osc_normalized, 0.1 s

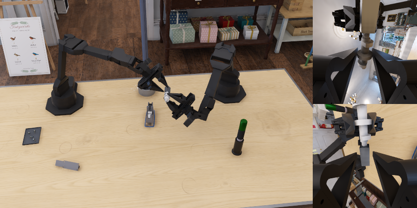R 297 64 246, 13 72 -68, -6 -68 -73, 30. L 355 72 234, -13 -82 55, -4 -56 -83, 27. Camera 1480 -94 1152, -76 8 -64, 10 99 0

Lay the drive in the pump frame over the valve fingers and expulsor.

[0.003, 0.006, -0.006, 0.000, 0.000, 0.000, 0.08, 0.000, 0.000, 0.000, 0.000, 0.000, 0.000, 0.32]
